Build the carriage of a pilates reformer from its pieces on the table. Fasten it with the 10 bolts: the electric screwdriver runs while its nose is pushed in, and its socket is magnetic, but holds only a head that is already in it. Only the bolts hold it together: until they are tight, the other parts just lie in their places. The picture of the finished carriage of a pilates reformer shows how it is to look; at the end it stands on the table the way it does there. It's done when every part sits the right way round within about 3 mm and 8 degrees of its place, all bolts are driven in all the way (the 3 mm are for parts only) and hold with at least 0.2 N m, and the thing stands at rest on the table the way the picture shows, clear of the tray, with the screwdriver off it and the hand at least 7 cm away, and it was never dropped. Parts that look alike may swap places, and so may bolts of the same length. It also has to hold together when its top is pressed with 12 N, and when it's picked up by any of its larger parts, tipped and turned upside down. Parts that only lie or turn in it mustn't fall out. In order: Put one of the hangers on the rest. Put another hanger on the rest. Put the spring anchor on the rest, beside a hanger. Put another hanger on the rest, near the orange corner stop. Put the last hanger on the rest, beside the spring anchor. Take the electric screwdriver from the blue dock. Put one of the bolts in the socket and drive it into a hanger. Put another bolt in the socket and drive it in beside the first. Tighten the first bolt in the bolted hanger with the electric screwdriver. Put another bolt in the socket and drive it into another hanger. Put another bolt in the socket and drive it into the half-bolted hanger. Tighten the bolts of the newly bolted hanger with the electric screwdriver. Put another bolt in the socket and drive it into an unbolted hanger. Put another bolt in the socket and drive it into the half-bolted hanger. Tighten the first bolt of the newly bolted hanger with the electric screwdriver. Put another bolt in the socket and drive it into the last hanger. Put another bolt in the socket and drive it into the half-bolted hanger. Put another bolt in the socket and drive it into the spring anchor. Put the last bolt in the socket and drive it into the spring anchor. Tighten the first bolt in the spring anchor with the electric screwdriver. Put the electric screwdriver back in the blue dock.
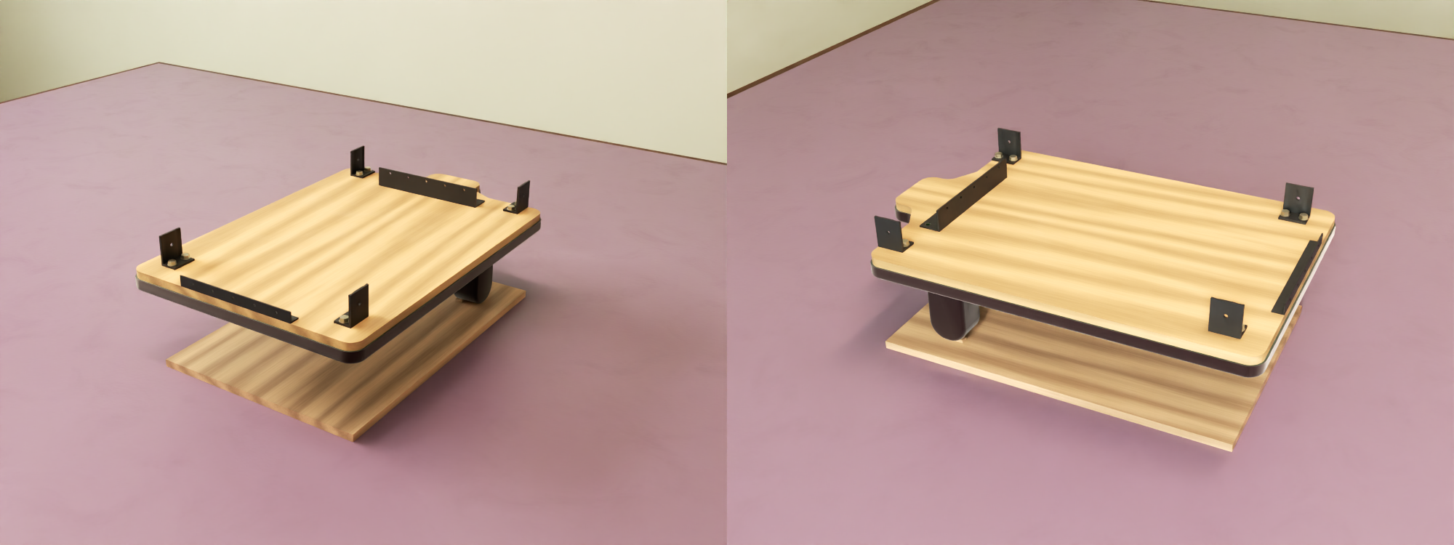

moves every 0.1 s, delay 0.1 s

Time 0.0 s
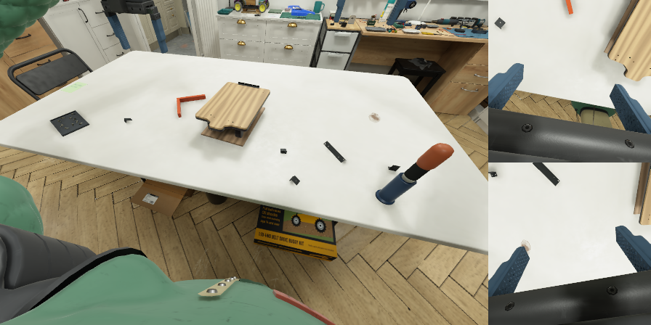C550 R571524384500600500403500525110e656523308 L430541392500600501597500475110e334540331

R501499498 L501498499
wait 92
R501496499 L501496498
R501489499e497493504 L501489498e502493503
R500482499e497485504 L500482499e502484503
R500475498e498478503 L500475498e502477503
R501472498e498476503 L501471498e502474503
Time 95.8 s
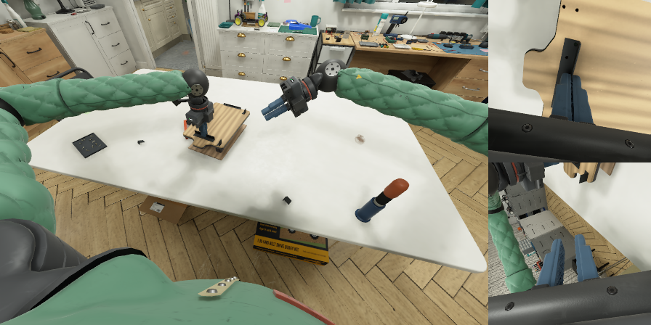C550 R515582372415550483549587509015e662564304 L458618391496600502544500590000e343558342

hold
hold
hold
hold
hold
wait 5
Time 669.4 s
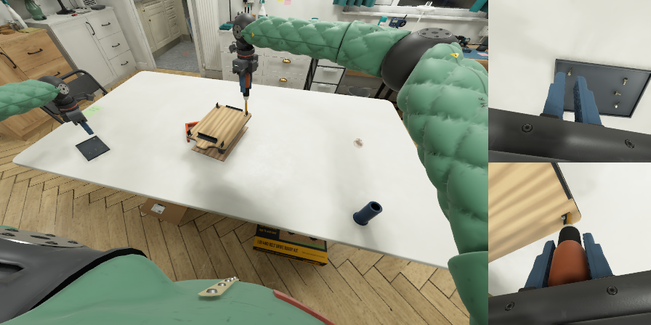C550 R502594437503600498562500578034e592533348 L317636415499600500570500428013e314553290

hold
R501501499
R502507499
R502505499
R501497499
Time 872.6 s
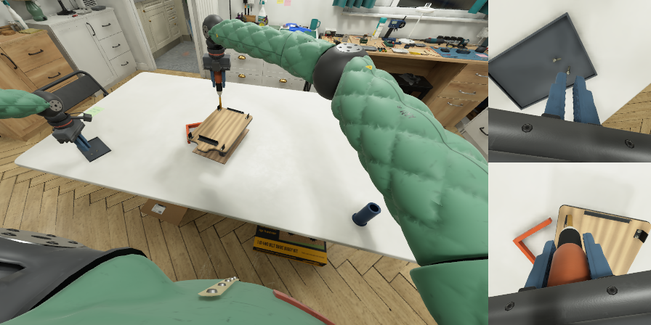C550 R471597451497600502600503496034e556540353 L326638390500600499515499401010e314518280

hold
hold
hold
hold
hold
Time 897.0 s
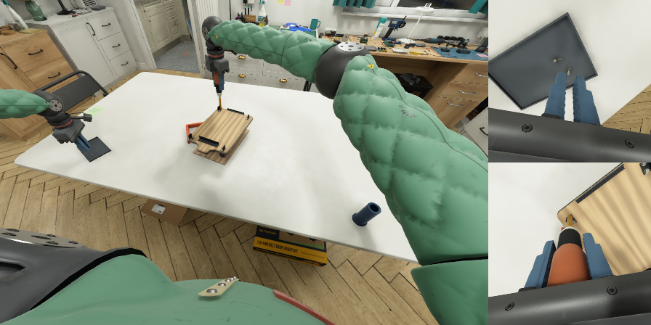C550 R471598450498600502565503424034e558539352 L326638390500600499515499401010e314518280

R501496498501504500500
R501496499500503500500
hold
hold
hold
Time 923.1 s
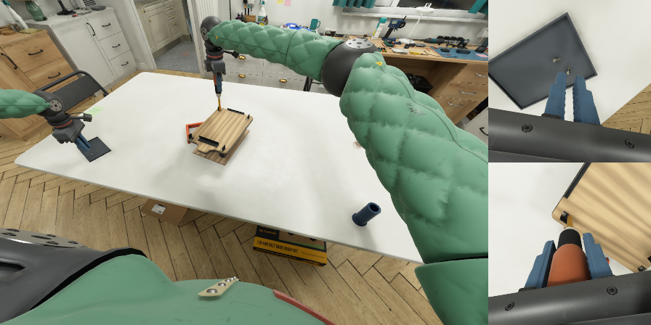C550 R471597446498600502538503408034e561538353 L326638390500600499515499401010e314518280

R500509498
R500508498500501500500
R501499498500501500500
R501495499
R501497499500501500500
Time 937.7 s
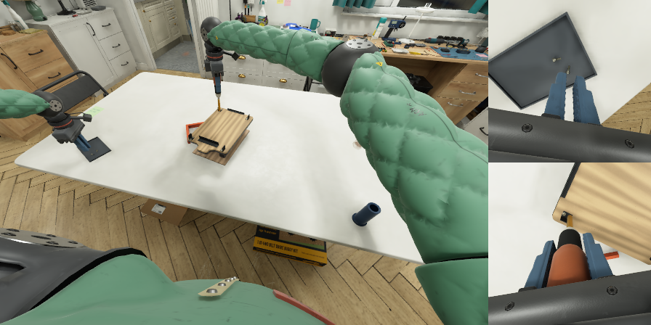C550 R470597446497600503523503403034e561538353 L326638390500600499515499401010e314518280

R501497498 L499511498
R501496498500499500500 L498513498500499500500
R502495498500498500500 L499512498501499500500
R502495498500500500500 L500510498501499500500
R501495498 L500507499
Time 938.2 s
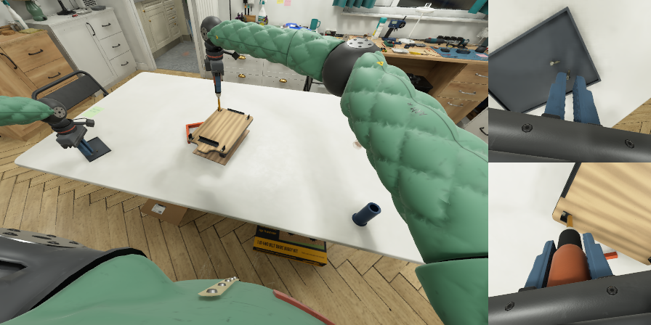C550 R471597446497600503524503403034e561538352 L325645389500600500516500401010e314521281

R500495499 L500505499
R500495499501499500500 L500503499
hold
hold
L501498499500500501489
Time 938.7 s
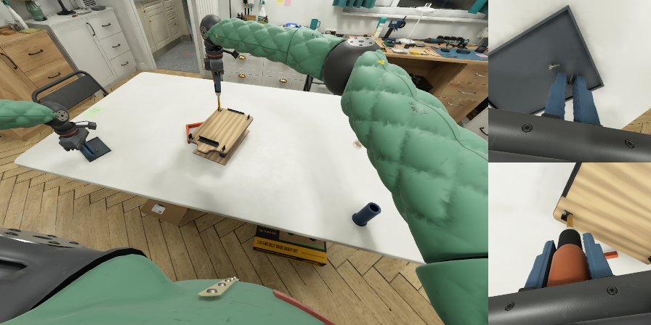C550 R470596446497600503524504403034e561537352 L325647389500600500517500401010e314523282

hold
L501498499500500500500
R501497498
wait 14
L500496499
L501495499
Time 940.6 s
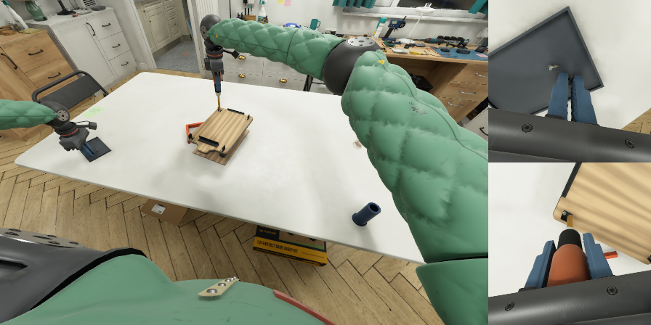C550 R470596446497600503524504403034e561537352 L325647389500600500517500401006e314523282

L501493499
L500491499
L496491503
L490493508
L488496509
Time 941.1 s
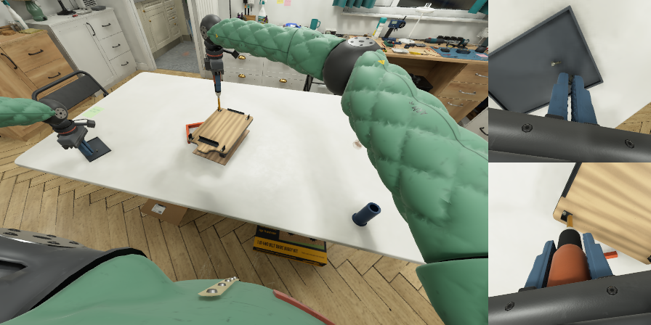C550 R470596446497600503524504403034e561537352 L324645390500600500517500401006e314522281

L490500507
L494503503
L498503500
L501503499
L502502499501500500514
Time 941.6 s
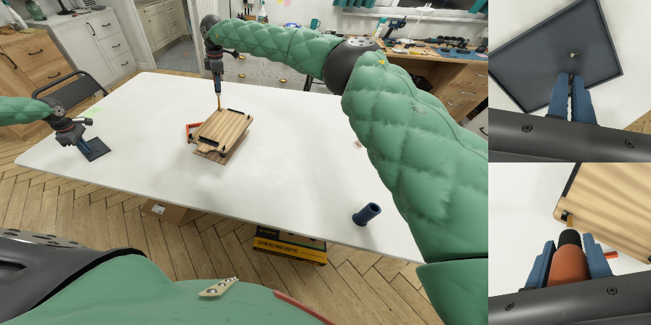C550 R470596446497600503524504403034e562537352 L320646393500600499517499401006e313527282

L501501499500500500505
hold
hold
hold
L503497499
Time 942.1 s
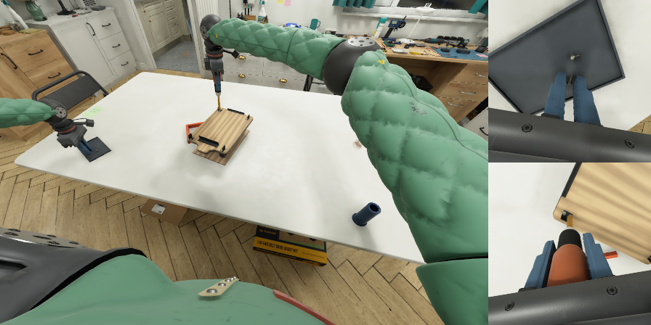C550 R470596446497600503524504403034e561537352 L320647393500600499517499401011e313528283

L506497500
L508498500
L508498500
L506498500
hold
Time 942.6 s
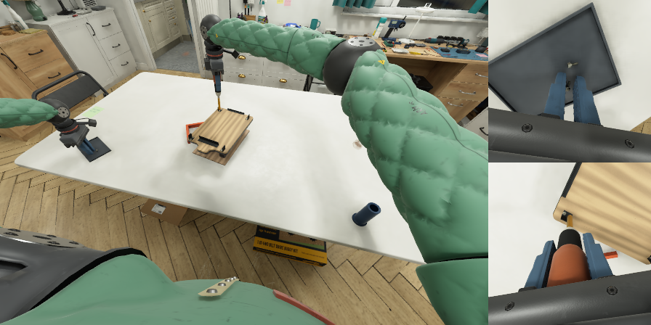C550 R470596446497600503524504403034e561537352 L323647394500600499517499401011e313529283

hold
L501498499501500500489
hold
hold
hold
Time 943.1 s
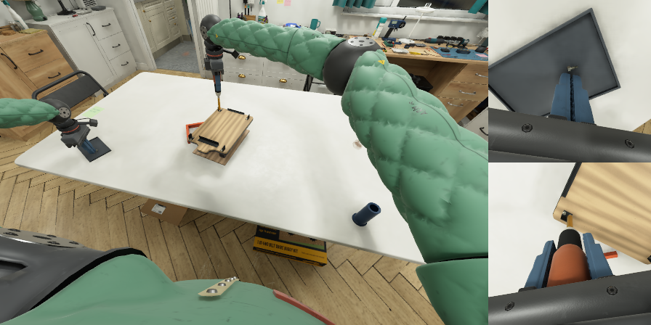C550 R470596446497600503524504403034e561537352 L323647394500600500517500401001e313529283

hold
hold
hold
hold
hold
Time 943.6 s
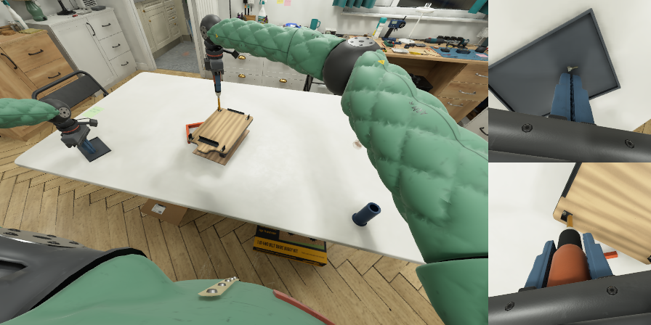C550 R470596446497600503524504403034e561537352 L323647394500600500517500401002e313529283

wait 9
L500495499
L501492499
L505487499500497499500
L511483498500493498500
R501495498 L520480498499486497500
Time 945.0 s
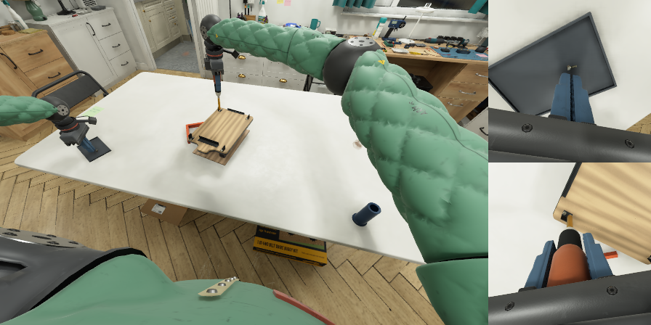C550 R470596446497600503524504403034e561537352 L324645394501600500519500402002e313527283

R501490498 L530480499499480495500
R502485497500499501500 L538482499499475493500
R502480495500496501500 L544483499498470492500
R502477491500490502500 L548484500497468491500
R502477487500484503500 L547486500496469491500
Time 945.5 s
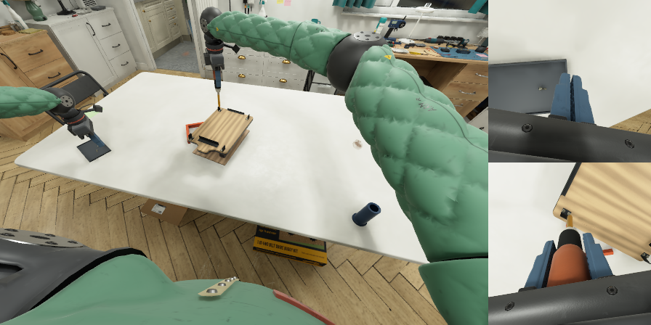C550 R471591445497600503527504404034e563535352 L341636394510599500556494417002e314524281

R503479482501478504500 L547488499495468490500
R503483478502473505500 L546488499494469491500
R502486475502469506500 L548488498493468491500
R503489476502468507500 L546487499493469491500
R503489476503468507500 L546487500492470490500
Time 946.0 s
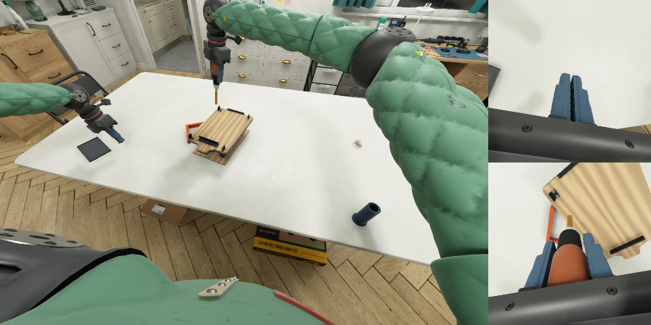C550 R471582435486599502568511428034e575533351 L368630394527596502591475468002e313526282

R503490474505468507500 L549486499490469490500
R502490474506469507500 L548485498489469490500
R504489475506468507500 L548484497488470490500
R504488475506469507500 L548485498487471490500
R503489475507469507500 L548485499487471490500
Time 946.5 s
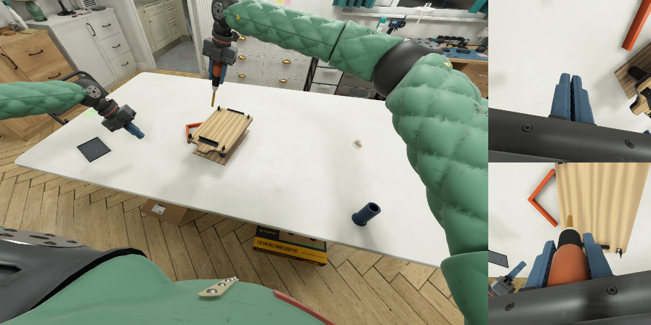C550 R472577423475597500593525474034e589537349 L391624394541591503589459522002e313533285

R502490476509470507500 L547486500486472490500
R502490476510469507500 L548486501485472490500
R502490476510470507500 L547486500484473490500
R502490477509472507500 L543486499484475490500
R503490477510473507500 L542486499485476490500
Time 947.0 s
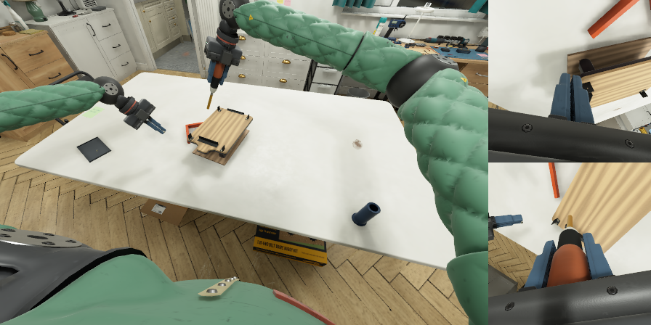C550 R473573411463593498588536533034e600543347 L416617394554584505556460573002e313550290

R503490479510475507500 L540487499485478491500
R503491481509478506500 L537487498486481492500
R503491482509480506500 L534489499486482492500
R502493484508483505500 L530489500487484493500
R500496486507485504500 L528490498488486494500e512534514
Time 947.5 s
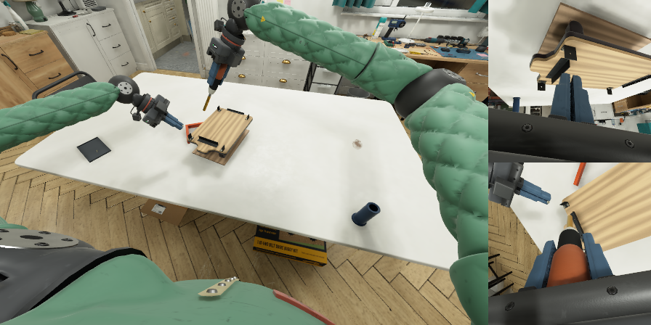C550 R474569400453588496557534575034e608550344 L438611394566575506513480597002e316567296

R497500489506488503500 L525491498489488494500
R495506491504492503500 L521493498491489495500
R493512494502495502500 L516494499493492496500
R491515496 L512495498495494497500
R492512498 L506497498497497498500
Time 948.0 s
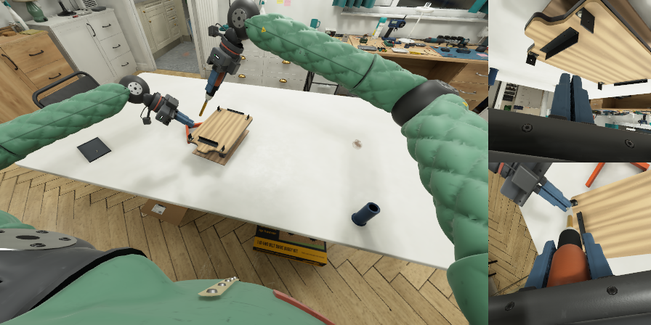C550 R471573396449586495542530586034e609556343 L449607394571570507493497600002e320577301

R494507498501500500500
R497503498 L501498499
L501498499
hold
hold
hold
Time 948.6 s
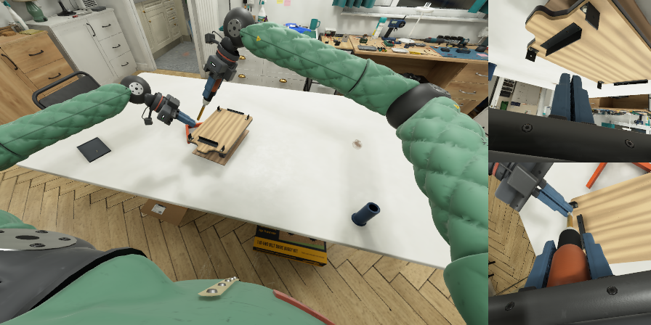C550 R468577396449586495542529586034e607558344 L450607394572569507491499600002e321578302

hold
hold
R501498498
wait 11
R500498499
R497499499
R494500499
R495501499
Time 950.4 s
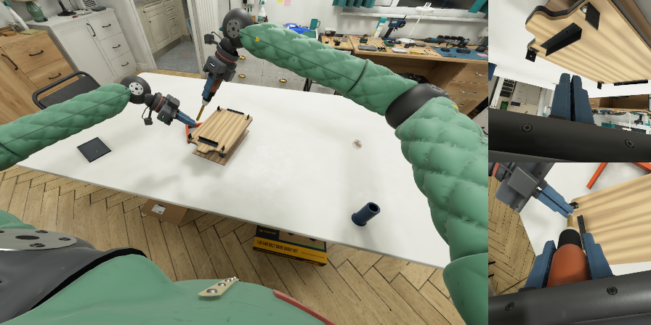C550 R468577396449586495542529586034e606558344 L450607394572569507491499600002e321579302

R498502499
R500502498
R500501498
R499499498
hold
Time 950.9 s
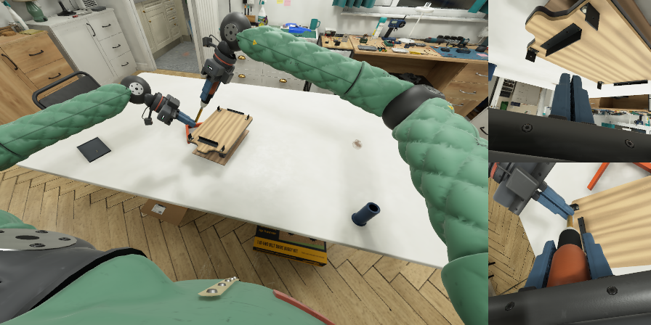C550 R466579396449586495542529586034e605559344 L450607394572569507491499600002e321579302

R500499498
R501500498 L501497499500499500500
R502500498 L501497499
R502500499
hold
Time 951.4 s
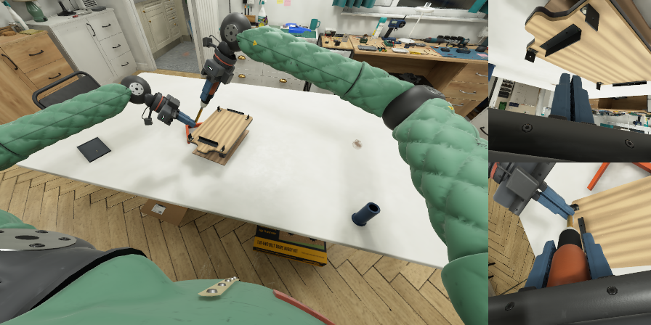C550 R466579396449586496542529586034e606559344 L450608394571570507490500600002e321578302

R500499499
hold
R499500498
R498503497
R497505497
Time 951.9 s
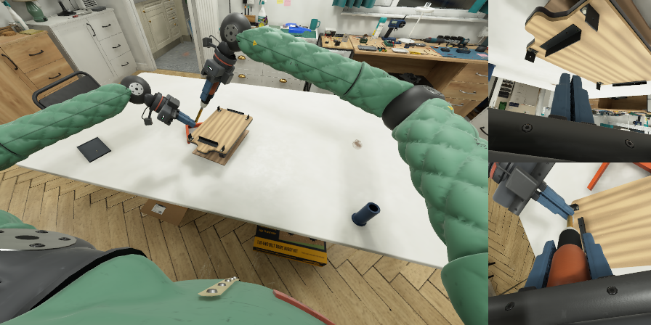C550 R466579396449586496542529586034e605559344 L450608394571570507490500600002e321578301

hold
R499502498
hold
R499500497
R501497498
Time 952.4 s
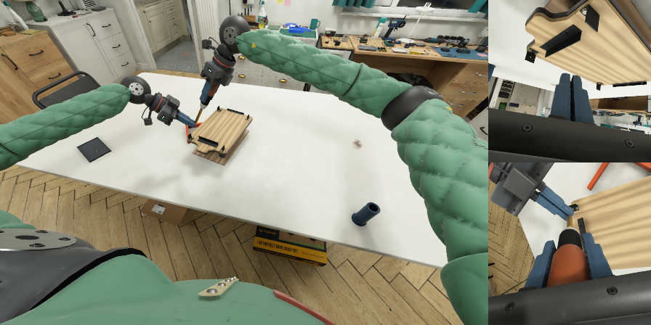C550 R465581396449586496542529586034e605560344 L450608394571570507491500600001e321578301

R501495498
hold
hold
hold
R501498498
hold
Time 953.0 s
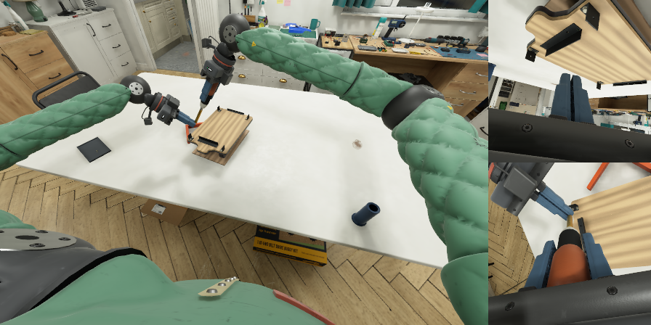C550 R465580396450586496542528586034e605559345 L450607394571570507491499600001e321578301

hold
hold
hold
hold
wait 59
L501499499500500500514
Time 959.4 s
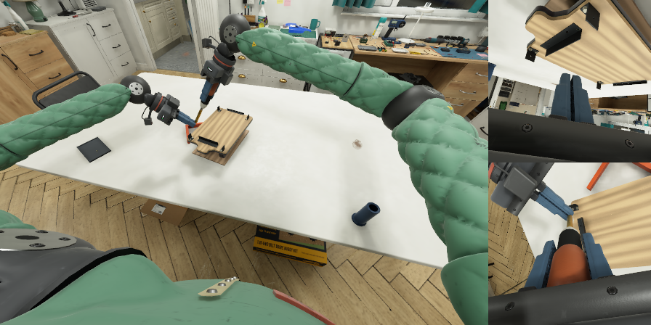C550 R465580395450586496542528586034e605559344 L450607394572570507491499600001e321578301

L501499499500500500508
hold
hold
hold
hold
R501496498 L499497498
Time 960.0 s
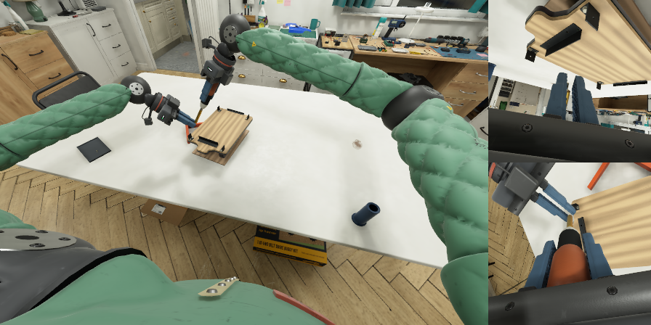C550 R465580395450586495542529586034e605559344 L450607394572569507491500600008e321579302

R503494499 L496497498501501501500
R502492499500500498500 L490497498503503501500
R500492497501500494500 L484498497506506502500
R494495494502500489500 L477499497511511504500
R488499492503500482500 L472502498516517506500
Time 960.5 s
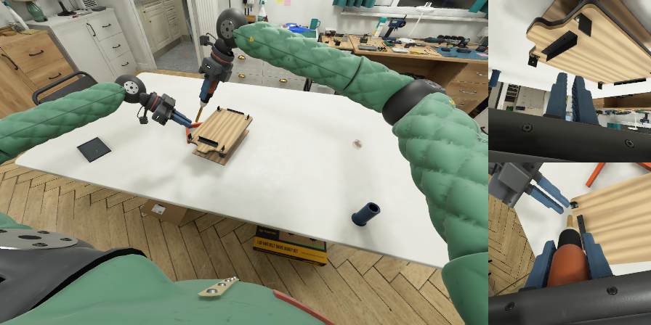C550 R465578395453588496543527586034e604556345 L446607394571570507495495600008e319574299

R483503491503500478500 L469505498519521507500
R479507490504500476500 L468507498520523508500
R481510491504500478500 L469507497520524509500
R486511491503500483500 L470506498521525509500
R492511494502501490500 L470505498520526508500
